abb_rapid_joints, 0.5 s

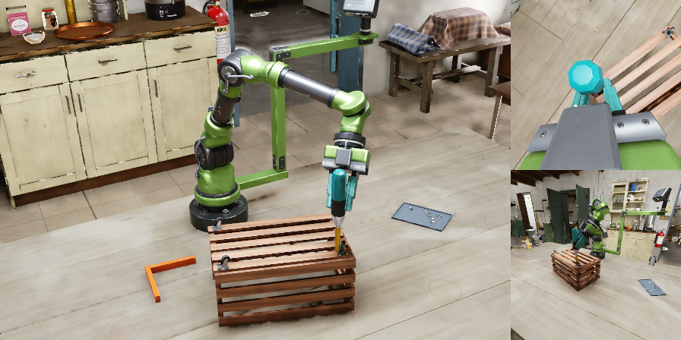R joints -5 23 28 84 -74 86 65, 490 101 269, 42 -43 -80, -71 -71 0, 29. Camera 1514 -548 981, -81 36 -46, 42 90 -4
MoveAbsJ [-5.0,22.8,28.3,84.1,-74.0,85.8,64.8], vmax, fine, tool0;
g_MoveTo 29.2;

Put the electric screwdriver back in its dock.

MoveAbsJ [-4.5,22.1,28.6,84.5,-73.3,84.8,63.9], vmax, fine, tool0;
g_MoveTo 0.3;
